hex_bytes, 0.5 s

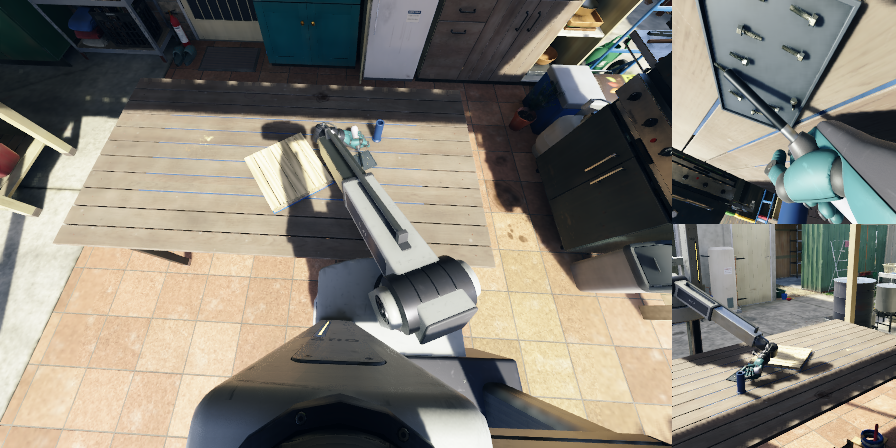R 160 819 737, 97 -25 8, 22 94 24, 0, tips 35 65 102, 19 32 74, 5 29 74, -8 26 69, -20 27 70. Base. Camera 884, 0 93 36, 100 0 0

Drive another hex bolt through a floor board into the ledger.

83C8928A65FC915792FFF800800800800800800800800800800800800800800800800800800
